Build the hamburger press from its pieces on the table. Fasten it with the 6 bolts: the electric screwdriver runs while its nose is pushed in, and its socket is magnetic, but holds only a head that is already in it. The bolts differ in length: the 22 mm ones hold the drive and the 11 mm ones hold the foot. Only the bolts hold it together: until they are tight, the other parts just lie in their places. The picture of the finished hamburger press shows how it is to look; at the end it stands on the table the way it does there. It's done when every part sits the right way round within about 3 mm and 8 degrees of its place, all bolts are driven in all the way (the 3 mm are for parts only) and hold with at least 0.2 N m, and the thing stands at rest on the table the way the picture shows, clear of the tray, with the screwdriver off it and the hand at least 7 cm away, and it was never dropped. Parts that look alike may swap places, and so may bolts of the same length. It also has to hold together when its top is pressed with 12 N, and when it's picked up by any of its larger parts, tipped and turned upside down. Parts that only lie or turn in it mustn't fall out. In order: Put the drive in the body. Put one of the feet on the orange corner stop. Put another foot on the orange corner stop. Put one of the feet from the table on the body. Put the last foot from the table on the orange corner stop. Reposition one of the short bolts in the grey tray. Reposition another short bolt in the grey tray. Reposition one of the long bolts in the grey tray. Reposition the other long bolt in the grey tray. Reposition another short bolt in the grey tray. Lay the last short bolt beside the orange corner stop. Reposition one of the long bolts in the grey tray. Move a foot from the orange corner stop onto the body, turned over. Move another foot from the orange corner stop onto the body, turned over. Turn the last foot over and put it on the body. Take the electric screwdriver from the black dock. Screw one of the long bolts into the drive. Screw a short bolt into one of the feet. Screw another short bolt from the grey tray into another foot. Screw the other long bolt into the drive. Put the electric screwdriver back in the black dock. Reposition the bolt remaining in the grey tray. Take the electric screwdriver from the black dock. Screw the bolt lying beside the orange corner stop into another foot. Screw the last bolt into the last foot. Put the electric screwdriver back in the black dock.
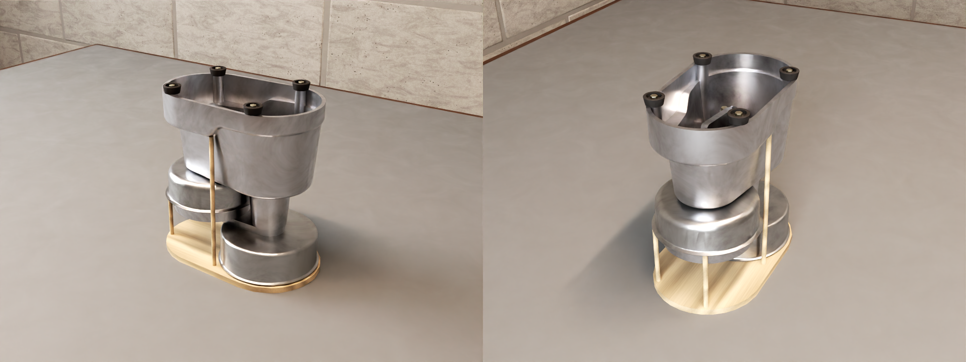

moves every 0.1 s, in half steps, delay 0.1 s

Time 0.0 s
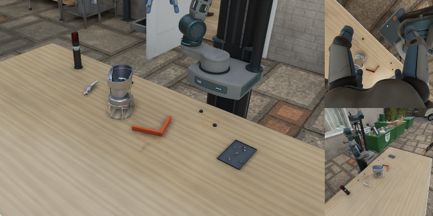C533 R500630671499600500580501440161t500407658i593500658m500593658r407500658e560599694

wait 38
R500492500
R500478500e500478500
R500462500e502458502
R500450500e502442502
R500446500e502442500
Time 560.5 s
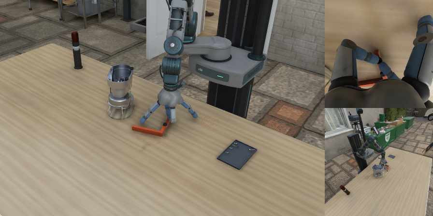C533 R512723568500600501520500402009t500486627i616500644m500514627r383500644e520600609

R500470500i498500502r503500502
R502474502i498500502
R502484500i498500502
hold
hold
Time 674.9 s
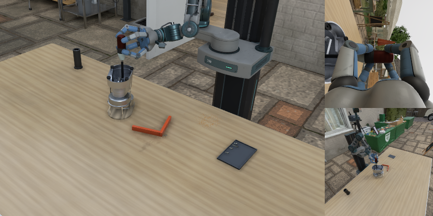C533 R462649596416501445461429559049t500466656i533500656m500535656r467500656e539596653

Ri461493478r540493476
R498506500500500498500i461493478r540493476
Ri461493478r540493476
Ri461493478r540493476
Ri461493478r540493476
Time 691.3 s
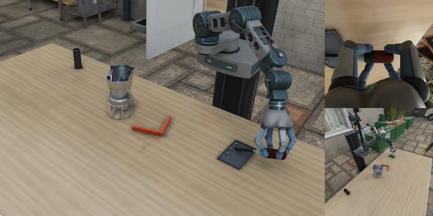C533 R606709499501589454506454412050t500466656i533500656m500534656r467500656e581616587

R491504504i462491479r540491476
R491502504i462491479r540491476
R491500506502500500500i462491479m499467484r540491476
R493498506i462491479m499467484r540491476
R495498505502500498500i462491479r540491476
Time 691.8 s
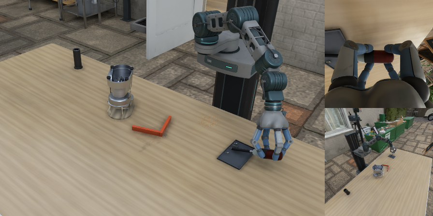C533 R603710500503590456506456410050t500466656i533500656m500534656r467500656e579616587

R495500503505498495500i462491479r540491476
R492498502512494491500i462491479r540491476
R492500500520492487500i462491479r540491476
R492500500523490484500i462491479r540491476
R492498500523488483500i462491479r540491476
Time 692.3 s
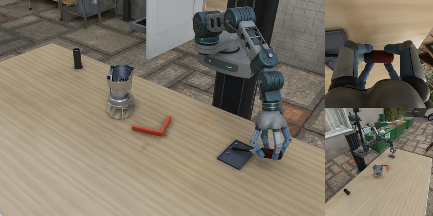C533 R603710500511592463507463407050t500466656i533500656m500535656r467500656e575617585

R489498498523490483500i462491479r540491476
R489498498523490483500i462491479r540491476
R497496497517490486500i462491479r540491476
R505494495508494492500i462491479r540491476
R511490493i462491479r540491476
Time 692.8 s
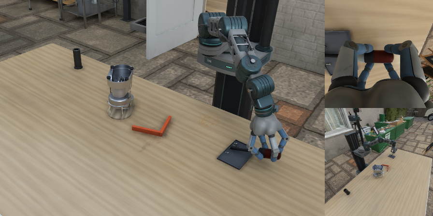C533 R602710500527595483511480403050t500466656i533500656m500535656r467500656e568623576

R513486493i462491479r540491476
R510484491i462491479r540491476
Ri462491479r540491476
R502494500i462491479r540491476
Ri462491479r540491476
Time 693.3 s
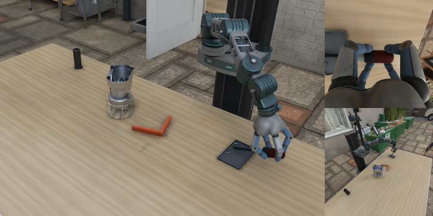C533 R604708498528595484511481403050t500466656i533500656m500535656r467500656e570624574

Ri462491479r540491476
R500498500i462491479r540491476
Ri462491479r540491476
Ri462491479r540491476
Ri462491479r540491476
Ri462491479m499468484r540491476
Ri462491479m499468484r540491476
Ri462491479m499468484r540491476
Ri462491479m499468484r540491476
Ri462491479m499468484r540491476
Ri462491479m499468484r540491476
Ri462491479m499468484r540491476
Ri462491479m499468484r540491476
Ri462491479m499468484r540491476
Ri462491479m499468484r540491476
Ri462491479m499468484r540491476
Ri462491479m499468484r540491476
Ri462491479m499468484r540491476
Ri462491479m499468484r540491476
Ri462491479m499468484r540491476
Ri462491479m499468484r540491476
Ri462491479m499468484r540491476
Ri462491479m499468484r540491476
Ri462491479m499468484r540491476
Ri462491479m499468484r540491476
Ri462491479m499468484r540491476
Ri462491479m499468484r540491476
Ri462491479m499468484r540491476
Ri462491479m499468484r540491476
Ri462491479m499468484r540491476
Ri462491479m499468484r540491476
Ri462491479m499468484r540491476
Ri463490479m499468484r540491476
Ri463490479m499468484r540491476
Ri463490479m499468484r540491476
Ri462490479m499468484r540491476
Ri463490479m499468484r540491476
Ri463490479m499468484r540491476
Ri463490479m499468484r540491476
Ri463490479m499468484r540491476
Ri463490479m499468484r540491476
Ri463490479m499468484r540491476
Ri463490479m499468484r540491476
Ri463490479m499468484r540491476
Ri463490479m499468484r540491476
Ri463490479m499468484r540491476
Ri463490479m499468484r540491476
Ri463490479m499468484r540491476
Ri463490479m499468484r540491476
Ri463490479m499468484r540491476
Ri463490479m499468484r540491476
Ri463490479m499468484r540491476
Ri463490479m499468484r540491476
Ri463490479m499468484r540491476
Ri463490479m499468484r540491476
Ri463490479m499468484r540491476
Ri463490479m499468484r540491476
Ri463490479m499468484r540491476
Ri463490479m499468484r540491476
Ri463490479m499468484r540491476
Ri463490479m499468484r540491476
Ri463490479m499468484r540491476
Ri463490479m499468484r540491476
Ri463490479m499468484r540491476
Ri463490479m499468484r540491476
Ri463490479m499468484r540490476
Ri463490479m499468484r540490476
Ri463490479m499468484r540490476
Ri463490479m499468484r540490476
Ri463490479m499468484r540490476
Ri463490479m499468484r540490476
Ri463490479m499468484r540490476
Ri463490479m499468484r540490476
Ri463490479m499468484r540490476
Ri463490479m499468484r540490476
Ri463490479m499468484r540490476
Ri463490479m499468484r540490476
Ri463490479m499468484r540490476
Ri463490479m499468484r540490476
Ri463490479m499468484r540490476
Ri463490479m499468484r540490476
Ri463490479m499468484r540490476
Ri463490479m499468484r540490476
Ri463490479m499468484r540490476
Ri463490479m499468484r540490476
Ri463490479m499468484r540490476
Ri463490479m499468484r540490476
Ri463490479m499468484r540490476
R500496500i463490479m499469484r540490476
R504488499i463490479m499469484r540490476
R508478500498502502500i463490479m499469484r540490476
R516472507488506509500i463490479m499469484r540490476e511470532
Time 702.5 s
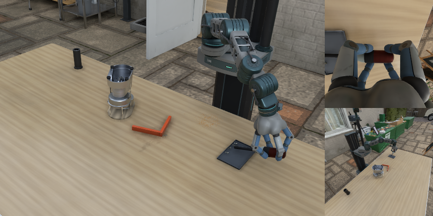C533 R605706498528595484511480403050t500466656i533500656m500535656r467500656e570624574

R520470518475512518500i463490479m499469484r540490476
R525472529461518527500i463490479m499469484r540490476
R526478533452522532500i463490479m499469484r540490476
R526492535450522532500i463490479m499469484r540490476
R522504532457520528500i463490479m499469484r540490476
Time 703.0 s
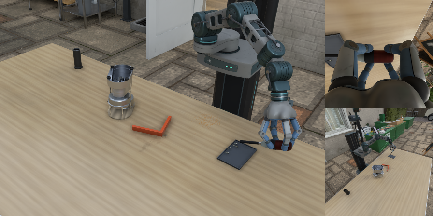C533 R610701503506588454504454412050t500466656i533500656m500535656r467500656e578613590

R511520522473512518500i463490479m499469484r540490476
R499528513i463490479r540490476
R488526509i463490479r540490476
R490516509i463490479r540490476
R495508507i463490479r540490476
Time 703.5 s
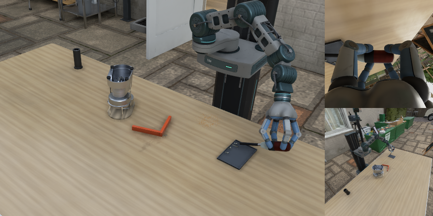C533 R611706506493580440504440420050t500466656i533500656m500535656r467500656e588613597

Ri463490479r540490476
Ri463490479r540490476
Ri463490479r540490476
Ri463490479r540490476
Ri463490479r540490476
Ri463490479r540490476
Ri463490480m499469485r540490477
Ri463490480m499469485r540490477
Ri463490479r540490476
Ri463490479r540490476
Ri463490479r540490476
Ri463490480m499469485r540490477
Ri463490480m499469485r540490477
Ri463490479r540490476
Ri463490479r540490476
R498498500498500502500i463489480m499469485r540490477
R497500503495502503500i463489480m499469485r540490477
R495504505493504506500i463489480m499469485r540490477
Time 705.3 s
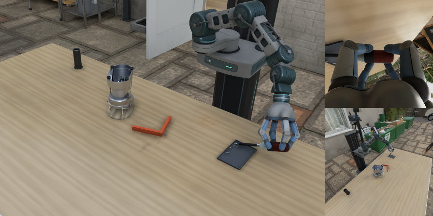C533 R610707507493580440504440420050t500466656i533500656m500535656r467500656e588614597

R495506507493504506500i463489479m499469485r540490476
R495504505i463489479m499469485r540490476
R493502506i463489480m499469485r540490477
R491500504i463489480m499469485r540490477
R495498505497502503500i463489479m499469485r540490476
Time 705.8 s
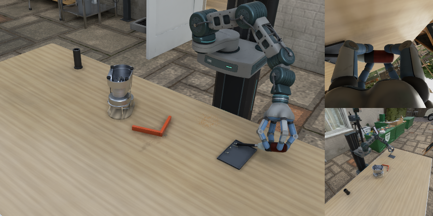C533 R609708508489577437505437423050t500466656i533500656m500535656r467500656e589615598

R499498504495502503500i463489479m499469485r540490476
R501502504488506509500i463489480m499469485r539490477
R498502502481510515500i463489480m499469485r539490477
R501504504477512517500i463489480m499469485r539490477
R501502504477514517500i463489479m499469485r539490476
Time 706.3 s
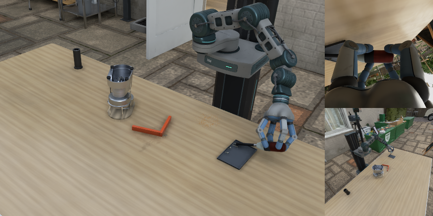C533 R608708508482570431506431428050t500466656i533500656m500535656r467500656e594617599

R500502502475514518500i463489479m499469485r540490476
R500504502476512520500i463489480m499469485r539490477
R502502502476512520500i463489480m499469485r539490477
R505502503475512518500i463489480m499469485r539490477
R505502503475512516500i463489480m499469485r539490477
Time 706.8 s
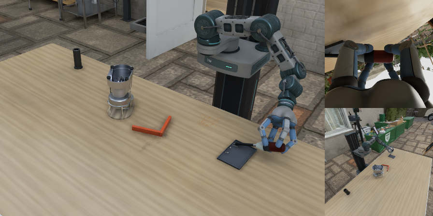C533 R608709508463550422511419442050t500466656i533500656m500535656r467500656e608630599

R502502502479510515500i463489480m499469485r539490477
R505498497486508509500i463489480m499469485r539490477
R509494494i463489480m499469485r539490477
R513488493i463489479m499469485r539490476
R512482491i463489479m499469485r539490476
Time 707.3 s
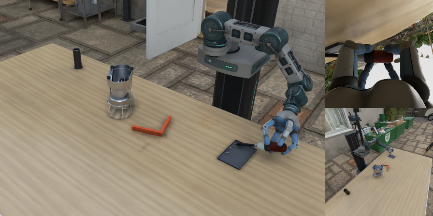C533 R609708508452534419516413454050t500466656i533500656m500535656r467500656e618641598

R509486494i463489479m499469485r539490476
Ri463489480m499469485r539490477
Ri463489480m499469485r539490477
Ri463489479m499469485r539490476
Ri463489479m499469485r539490476
Ri463489479m499469485r539490476
Ri463489479m499469485r539490476
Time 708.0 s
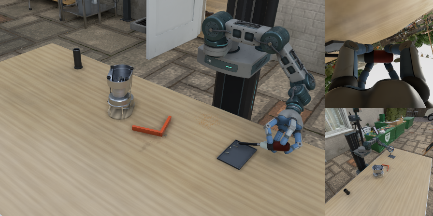C533 R611706506453534419516413454050t500466656i533500656m500535656r467500656e619640597

R500498500500500502500i463489479m499469485r539490476
Ri463489479m499469485r539490476
Ri463489479m499469485r539490476
R500498502i463489479m499469485r539490476
Ri463489479m499469485r539490476
Ri463489479m499469485r539490476
Ri463489479m499469485r539490476
Ri463489479m499469485r539490476
Ri463489479m499469485r539490476
R502492500i463489479m499469485r539490476
R502478498i463489479r539490476
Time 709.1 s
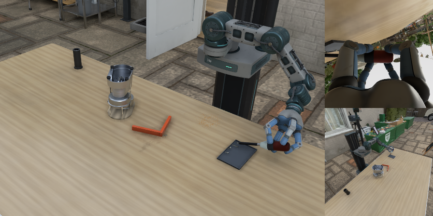C533 R611706506452534419516413454050t500466656i533500656m500535656r467500656e619641597

R494460501i463489479r539490476
R480442511i463489479r539490476
R460430521497502497500i463489479r539490476e454442525
R437428531494506493500i463489479r539490476
R420432537491508490500i463489479r539490476
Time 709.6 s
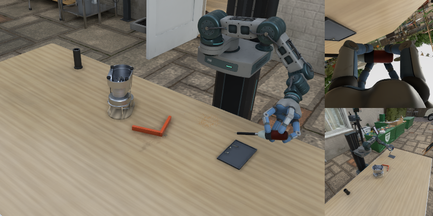C533 R606693509452534419514412455050t500466656i533500656m500535656r467500656e614631600

R415440542489510488500i463489479r539490476
R411440543486512485500i463489479r539490476
R407442544484514483500i463489479r539490476
R407444544482516484500i463489479r539490476
R412448545482516484500i463489479r539490476
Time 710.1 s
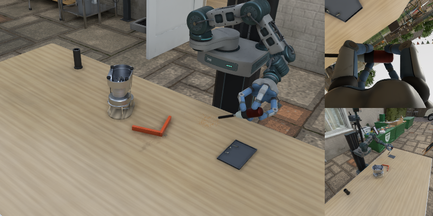C533 R583677520449531420498406465050t500466656i533500656m500535656r467500656e597615611

R412448545480516484500i463489479r539490476e444464542
R407448544480516482500i463489479r539490476
R405450542478516483500i463489479r539490476
R409448543476518483500i463489479r539490476
R410454545478518483500t500524489i463489479r539490476
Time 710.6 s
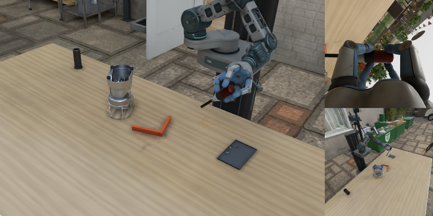C533 R559664532443524422479403486050t500466656i533500656m500535656r467500656e582605622

R409452543476516483500i463489479r539490476
R406452546476516483500i463489479r539490476
R410452547476516485500i463489479r539490476
R412454547476514487500i463489479r539490476
R408456548475514487500i463489479r539490476
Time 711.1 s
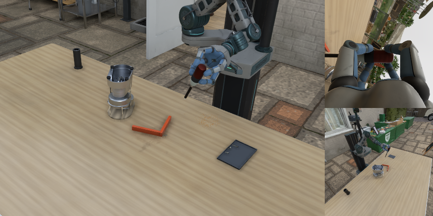C533 R535652544435517426463408511050t500466656i533500656m500535656r467500656e571597633

R406456546476514487500i463489480r539490477
R405456544477512489500i463489480r539490477
R405456544477512491500i463489479r539490476
R404456547479512490500i463489479r539490476
R404456547480510492500i463489480r539490477
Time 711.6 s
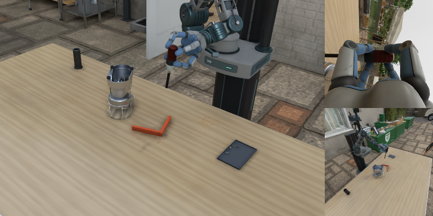C533 R510640556429509431456417535050t500466656i533500656m500535656r467500656e559590642

R402458547480508494500i463489480r539490477
R404462547482508494500i463489480m499469485r539490477e460484548
R406464548487508495500i463489480m499469485r539489477
R407468550489506496500i463489480m499469485r539489477
R406476548493502497500i463489480m499469485r539489477
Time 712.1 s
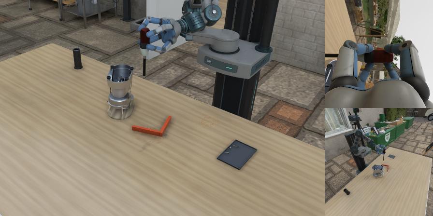C533 R485630569424502435455426550050t500466656i533500656m500535656r467500656e548585654

R413490542496502499500i463489480m499469485r539489477
R434514534i463489480m499469485r539489477
R461532519i463489480m499469485r539489477
R484534510i463489480m499469485r539489477
R499524504i463489480m499469485r539489477
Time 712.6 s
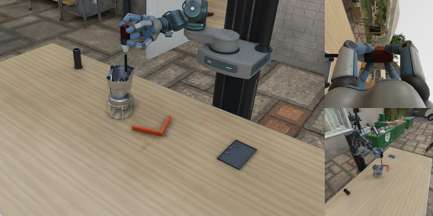C533 R467632577423501436455428553049t500466656i533500656m500535656r467500656e540584660

R502512502i463489480m499469485r539489477
Ri463489480m499469485r539489477
Ri463489480m499469485r539489477
Ri463489480m499469485r539489477
Ri463489480m499469485r539489477
Ri463489480m499469485r539489477
R500498500500498498500i463489480m499469485r539489477
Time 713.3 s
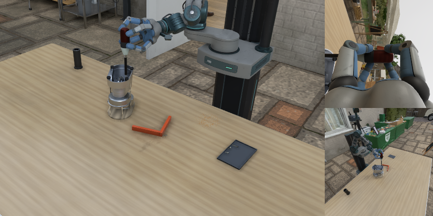C533 R467635578423501436455428553049t500466656i533500656m500535656r467500656e540585658

Ri463489480m499469485r539489477
Ri463489480m499469485r539489477
Ri463489480m499469485r539489477
Ri463489480m499469485r539489477
Ri463489480m499469485r539489477
Ri463489480m499469485r539489477
Ri463489480m499469485r539489477
Ri463489480m499469485r539489477
R504500499i463489480m499469485r539489477
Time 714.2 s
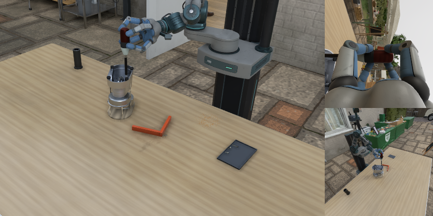C533 R467635578424502436454428552049t500466656i533500656m500535656r467500656e540585658

R506504499i463489480m499469485r539489477
R506506499i463489480m499469485r539489477
R502506500i463489480m499469485r539489477
R500504500i463489480m499469485r539489477
Ri463489480m499469485r539489477
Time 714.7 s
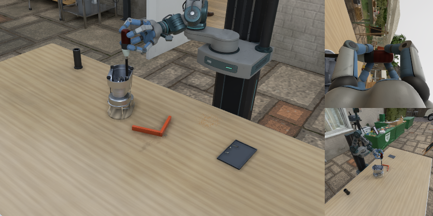C533 R468636578424502436454428552049t500466656i533500656m500535656r467500656e540586657

Ri463489480m499469485r539489477
Ri463489480m499469485r539489477
Ri463489480m499469485r539489477
Ri463489480m499469485r539489477
Ri463489480m499469485r539489477
Ri463489480m499469485r539489477
Ri463489480m499469485r539489477
Ri463489480m499469485r539489477
Ri463489480m499469485r539489477
Ri463489480m499469485r539489477
Ri463489480m499469485r539489477
Ri463489480m499469485r539489477
Ri463489480m499469485r539489477
Rt500524490i463489480m499469485r539489477
R500498502i463489480m499469485r539489477
R499498504i463489480m499469485r539489477
Ri463489480m499469485r539489477
Ri463489480m499469485r539489477
Ri463489480m499469485r539489477
